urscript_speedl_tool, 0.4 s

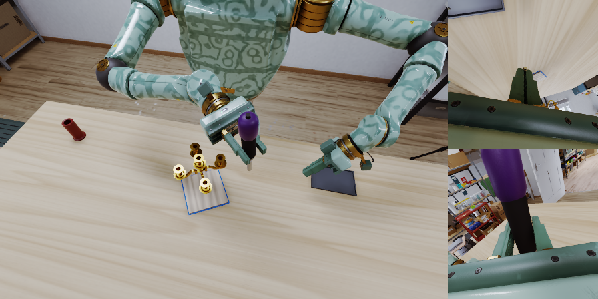R 59 364 245, 53 6 -85, -84 17 -52, 29. L 258 587 326, -62 78 -12, -34 -40 -85, 2. Base. Camera 690, 0 82 57, 100 0 0

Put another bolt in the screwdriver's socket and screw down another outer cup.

speedl(in_tool([0.000, 0.000, 0.000, 0.00, 0.00, 0.00]), a=5) # right
rq_move(252) # right
speedl(in_tool([-0.099, 0.079, 0.036, -0.67, -0.05, 1.40]), a=5) # left
rq_move(248) # left
set_base([0.000, 0.000, 0.000])
